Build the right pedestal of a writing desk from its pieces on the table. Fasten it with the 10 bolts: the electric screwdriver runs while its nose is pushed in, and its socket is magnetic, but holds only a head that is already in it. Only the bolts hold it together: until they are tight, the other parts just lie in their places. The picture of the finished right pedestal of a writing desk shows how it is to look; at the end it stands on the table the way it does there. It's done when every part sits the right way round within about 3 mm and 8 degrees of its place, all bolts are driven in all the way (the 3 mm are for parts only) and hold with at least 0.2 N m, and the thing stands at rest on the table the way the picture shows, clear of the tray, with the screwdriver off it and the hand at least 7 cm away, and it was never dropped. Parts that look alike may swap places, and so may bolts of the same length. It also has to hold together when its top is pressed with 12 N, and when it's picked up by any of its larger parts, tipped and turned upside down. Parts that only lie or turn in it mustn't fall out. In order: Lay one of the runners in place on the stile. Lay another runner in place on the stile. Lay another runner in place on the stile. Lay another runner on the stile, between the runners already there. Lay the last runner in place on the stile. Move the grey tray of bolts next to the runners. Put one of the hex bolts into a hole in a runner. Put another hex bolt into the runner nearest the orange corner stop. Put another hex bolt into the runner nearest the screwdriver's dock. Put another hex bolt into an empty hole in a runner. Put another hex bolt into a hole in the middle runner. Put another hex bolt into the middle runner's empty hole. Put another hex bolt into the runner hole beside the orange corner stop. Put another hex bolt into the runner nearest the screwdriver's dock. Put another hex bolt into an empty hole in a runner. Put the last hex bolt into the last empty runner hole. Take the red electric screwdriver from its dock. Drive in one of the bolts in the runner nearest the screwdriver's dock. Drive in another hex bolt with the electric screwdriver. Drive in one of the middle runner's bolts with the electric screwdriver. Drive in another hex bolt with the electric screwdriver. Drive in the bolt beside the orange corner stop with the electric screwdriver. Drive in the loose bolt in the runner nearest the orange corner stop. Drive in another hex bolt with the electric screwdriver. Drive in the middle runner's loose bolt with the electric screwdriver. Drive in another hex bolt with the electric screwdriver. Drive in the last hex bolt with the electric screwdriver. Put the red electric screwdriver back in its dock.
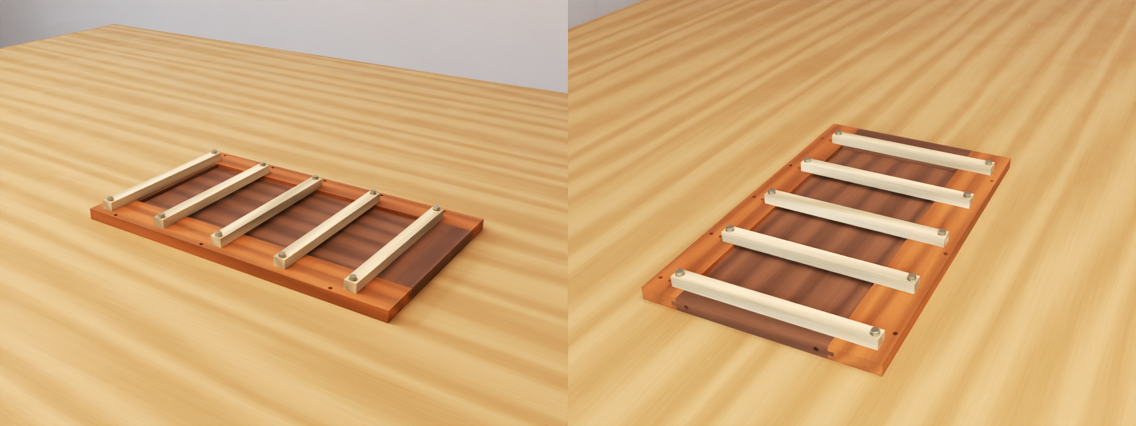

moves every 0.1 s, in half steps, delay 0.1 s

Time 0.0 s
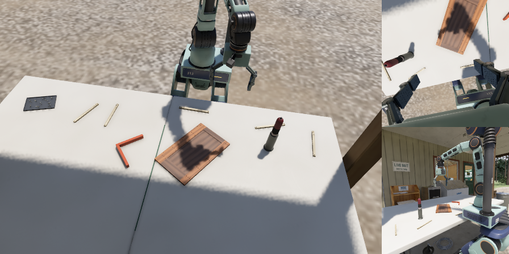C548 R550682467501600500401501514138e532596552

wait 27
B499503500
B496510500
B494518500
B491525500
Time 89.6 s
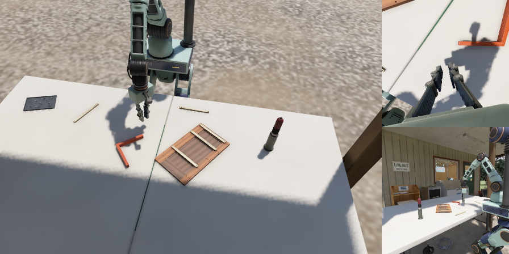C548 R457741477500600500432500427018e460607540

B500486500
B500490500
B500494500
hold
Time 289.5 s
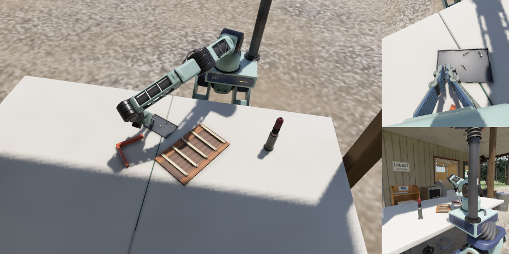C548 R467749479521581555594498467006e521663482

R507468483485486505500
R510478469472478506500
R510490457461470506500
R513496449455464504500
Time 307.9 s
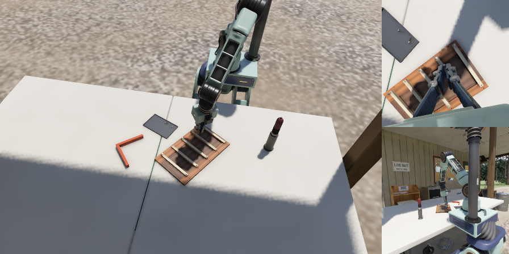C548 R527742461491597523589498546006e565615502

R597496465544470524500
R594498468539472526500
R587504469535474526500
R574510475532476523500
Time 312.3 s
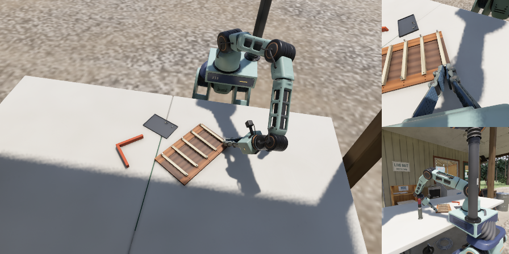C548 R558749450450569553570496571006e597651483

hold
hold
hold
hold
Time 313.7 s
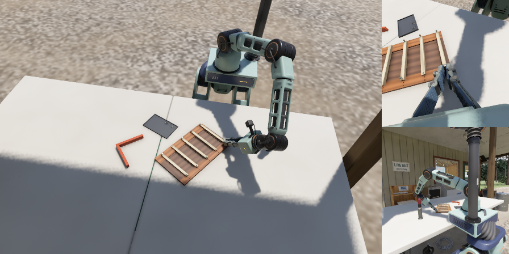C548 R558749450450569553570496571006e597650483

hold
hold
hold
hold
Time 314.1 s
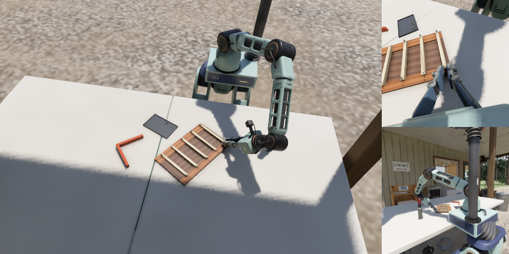C548 R558749450450569553570496571012e597650483

hold
hold
hold
hold
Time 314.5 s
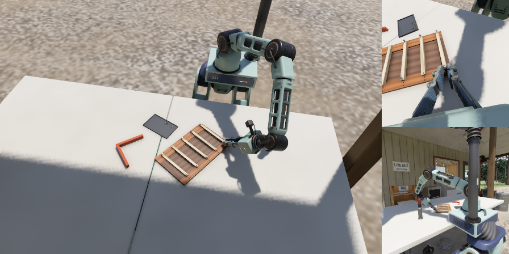C548 R558749450450569553570496571012e597650483

hold
hold
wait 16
R500496500
R500490500
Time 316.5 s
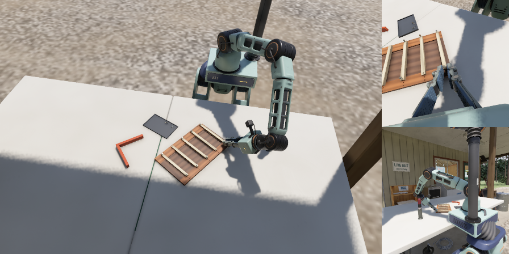C548 R558749450451569553570496571012e597650483

R497482501
R490472503500504500500
R477468510498510499500
R457472518497518497500
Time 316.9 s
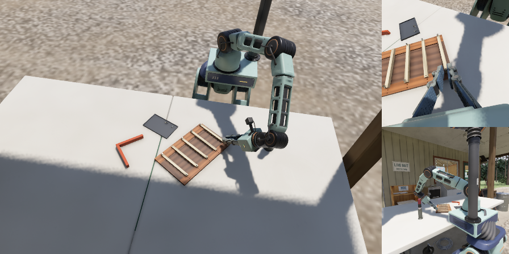C548 R557744451452569553572496570012e597648484

R439482526497526497504
R423492532495534496500
R415500536493538497500
R408500537493540497497e425484488
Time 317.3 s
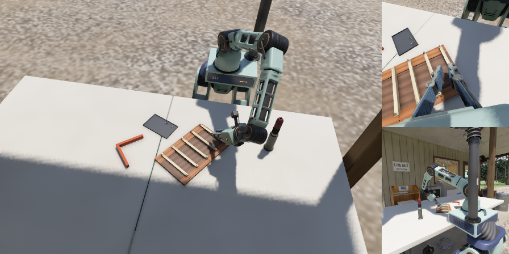C548 R543741457466572560585496553016e588642483

R408498537494540498500
R404498538494540500500
R406500537494538500500
R406500537492538499500
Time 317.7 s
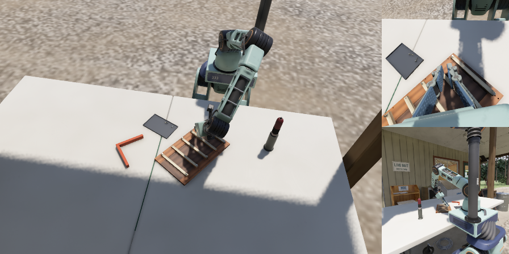C548 R523741465485576564597497525013e572640481

R407500535492538499500
R408500537493538502500
R418502535495536502500
R430508531495530502500
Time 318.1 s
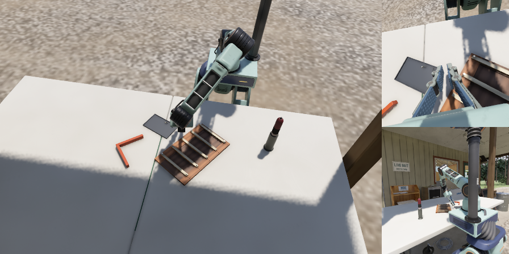C548 R503741472504579561600498497013e555641480

R448516523495522502500
R470522512497512501500
R485524505499504502500
R497526503
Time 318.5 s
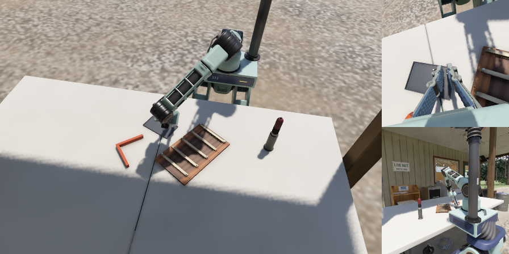C548 R493745476512581558598498482013e544644481

R502522501
R502516501500500500500
R500510500
hold
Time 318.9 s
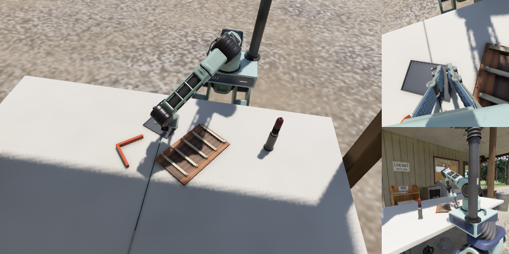C548 R493749476512581558598498482013e543646479

hold
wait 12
R500502500
R502506501
R502508501
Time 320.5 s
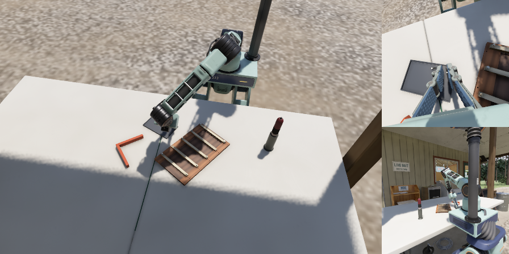C548 R493749476512581558598498482013e543647479

R500508500500500500497
R498506499
R500504500
hold
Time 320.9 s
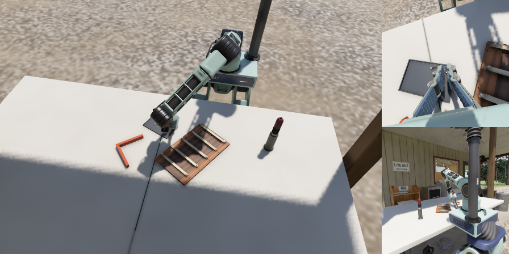C548 R493751476512581558598498482010e543648479

hold
R500500500500500500497
hold
hold
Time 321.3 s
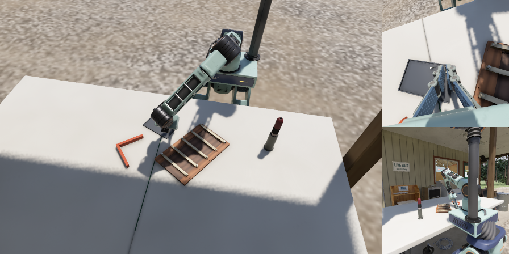C548 R493751476512581558598498482007e543648479

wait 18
R500496500
R500492500
R500480500
R498470499497498501500
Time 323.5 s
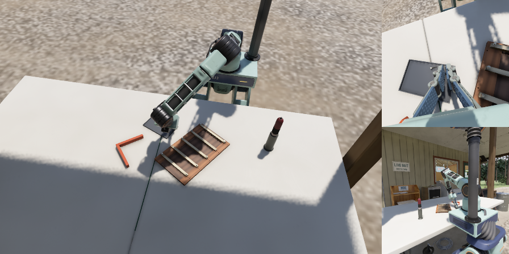C548 R493750476512581558598498482006e543647479

R498466493491494501500
R501468487482488502500
R499476480471480502500
R497486473463474503500
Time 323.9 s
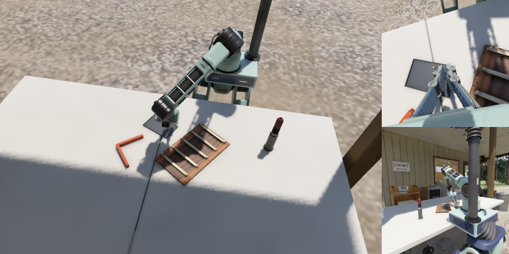C548 R493744475508585553599498487006e546640482

R496494466455470500500
R497498463451466498500
R497500464452466496500
R500500468453468493500
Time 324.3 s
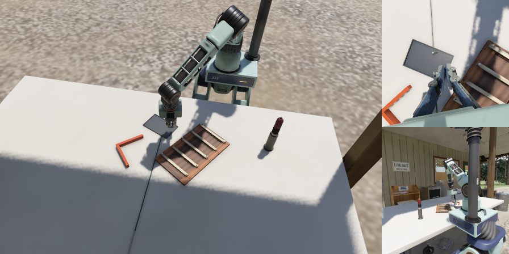C548 R492742469500597524599498510006e548624494

R498498471457470490500
R498498471458472488500
R497498473462474487500
R497498475465474486500
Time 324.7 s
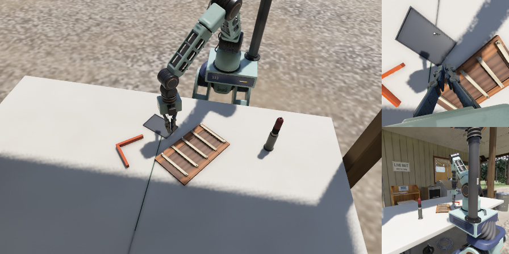C548 R492742462504600492594499533006e540615506

R499498476466474483500
R501500475465474480500
R500500472464472477500e416524534
R498500471464470475500
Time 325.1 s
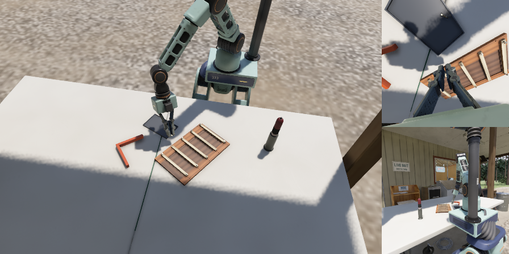C548 R491742457519593470586499551006e527615515

R498502471465470474500
R500504472468472472500
R500510478474478477500
R501516486483486483500
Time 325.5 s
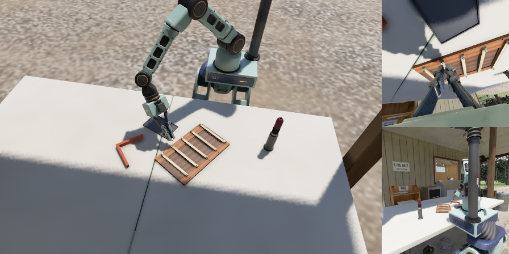C548 R491743451543578455572500569006e509625518

R501520492489492489500
R499522497
R500518500
R500514500
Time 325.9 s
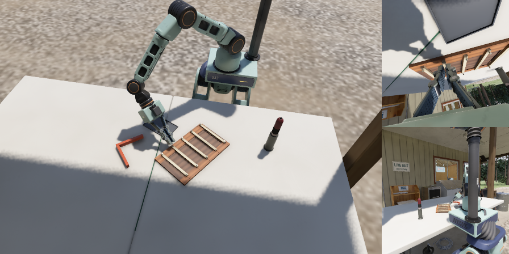C548 R490747449553570452567500574006e501633518

hold
hold
hold
hold
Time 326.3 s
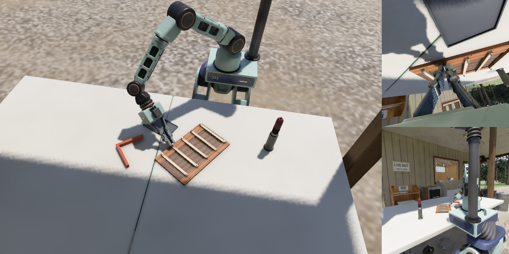C548 R490749449553570452567500574006e500635517

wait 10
R500502500
R500504500
R500504500
R498504499
R498504499
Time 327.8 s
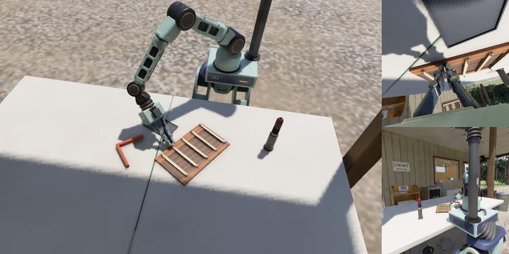C548 R490749449553570452567500574006e500635517

R500506500
hold
hold
hold
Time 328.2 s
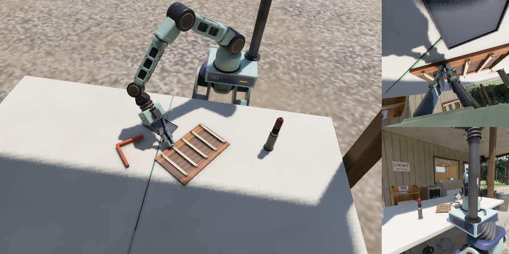C548 R490750449553570452567500574006e500635517

hold
hold
hold
hold
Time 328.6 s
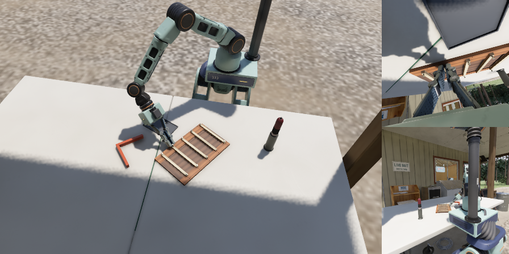C548 R490750449553570452567500574006e500635517

hold
hold
hold
hold
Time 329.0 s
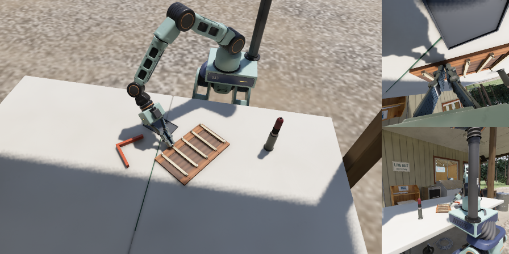C548 R490750449553570452567500574006e500635517

hold
hold
hold
R500502500500500500505
hold
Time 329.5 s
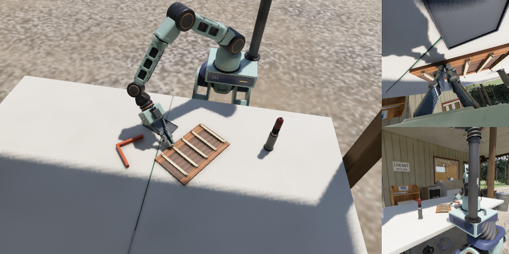C548 R490750449553570452567500574006e500635517

hold
hold
hold
hold
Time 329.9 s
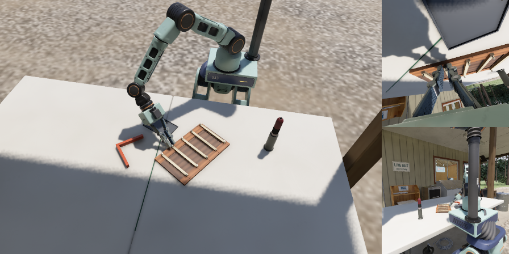C548 R490750449553570452567500574012e500636517

hold
hold
hold
hold
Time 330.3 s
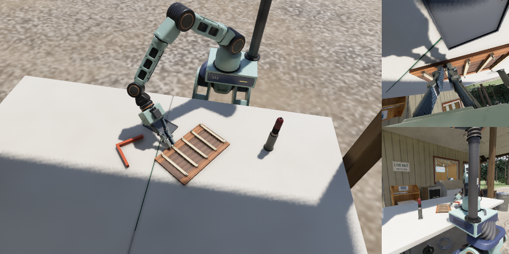C548 R490750449553570452567500574012e500636517

hold
hold
hold
hold
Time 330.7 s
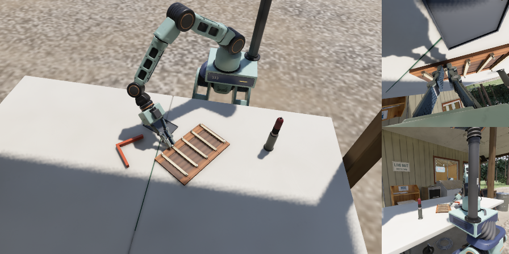C548 R490750449553570452567500574012e500636517

hold
hold
hold
hold
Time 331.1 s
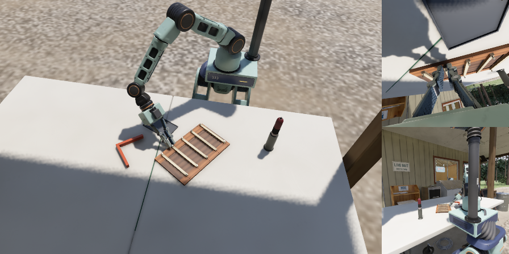C548 R490750449553570452567500574012e500636517

hold
hold
R500498500
R500492500
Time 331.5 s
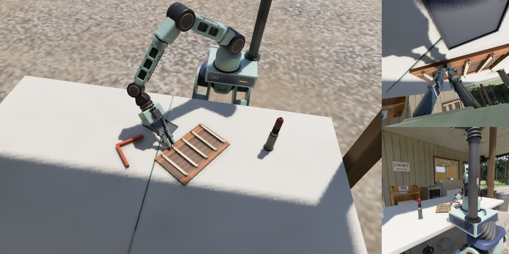C548 R490750449553570452567500574012e500636517

R499486502500498500500
R499476508500496500500
R498470516501492503500
R493470534502484505500
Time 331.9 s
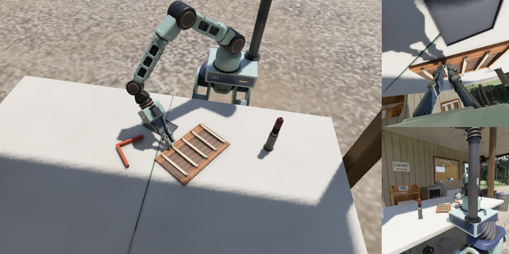C548 R490746450554570453566500576012e500634518

R492478555504474506500
R486488574506464507500
R484496586507458509500
R481502593506454511500
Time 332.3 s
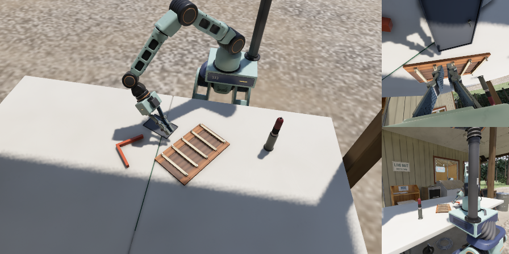C548 R487742463558575468548501588012e502631520

R483504588504456512500
R484510575503462510500
R488514560503470508500
R490520537502480505500
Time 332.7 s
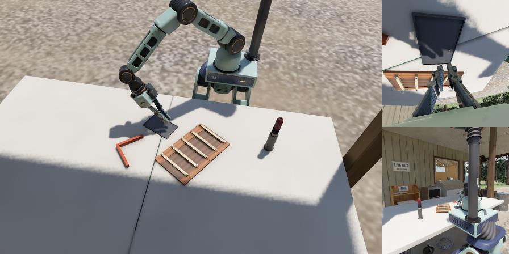C548 R483744480558580487520502598012e502630521

R495524518501490503500
R498526506
R500522500
R501516498
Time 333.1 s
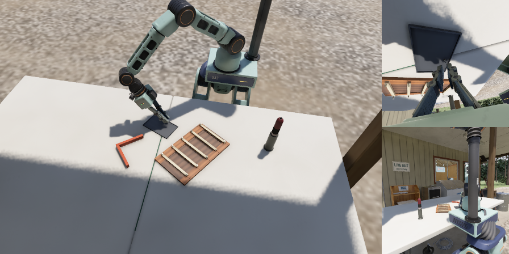C548 R482749484558581491514501599012e500632521

R500510500
R500504500
hold
hold
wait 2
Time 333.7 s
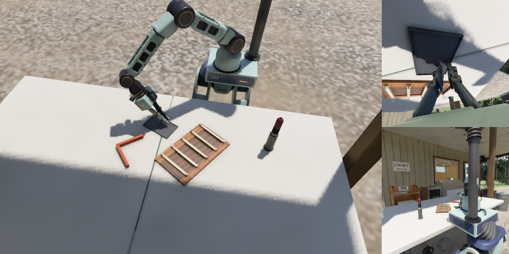C548 R482750484558581491514501599012e499633520

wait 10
R500502500
R501504503
R501506503
R500508504
R501508503
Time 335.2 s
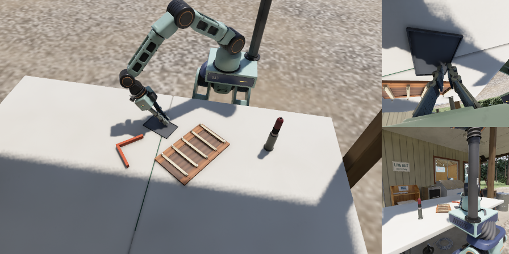C548 R482751484558581491514501599012e499634520

R500506500500500500503
R500504500500500500503
R500504500500500500503
R499502502500500500495
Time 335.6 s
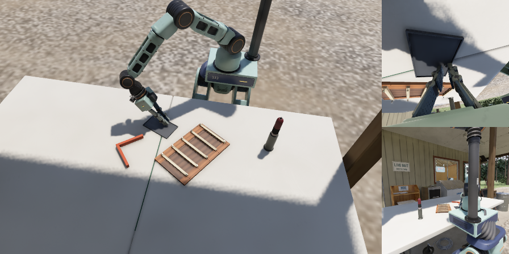C548 R482752484558581491514501599014e499634520

R499502502500500500493
hold
hold
hold
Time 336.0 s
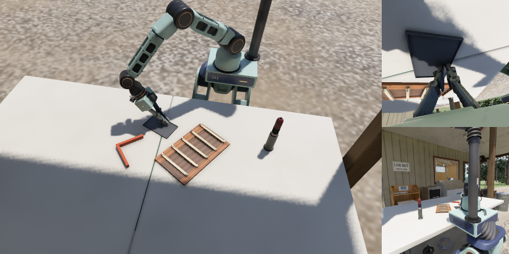C548 R482752485558581491514501599007e499634520

R500502500500500500497
hold
hold
hold
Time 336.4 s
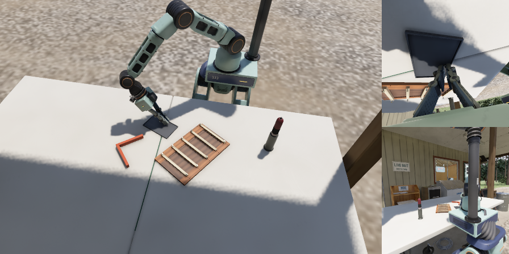C548 R482752485558581491514501599006e499634520

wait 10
R500496500
R500490500
R501480498
R500468496
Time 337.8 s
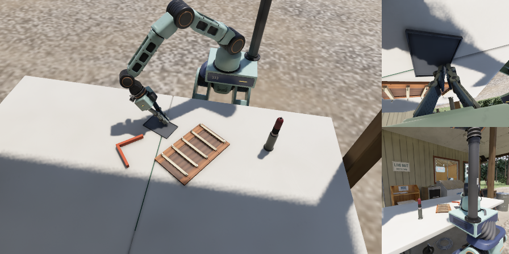C548 R482751485558581491514501599006e499634520

R510464491502502507500
R524468483502506516500
R542476469506512528500
R555486459508516535500
